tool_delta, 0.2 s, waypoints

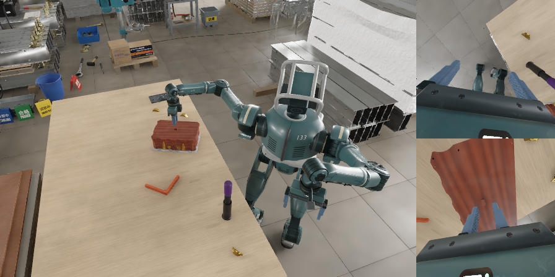R -211 1034 1382, -1 100 0, 13 0 99, 31. L 324 890 645, 0 100 0, -90 0 44, 110. Base. Camera 1185, -1 65 76, 100 2 0

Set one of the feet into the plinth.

R500501501499500500500 L499501499500500500500 B490488494
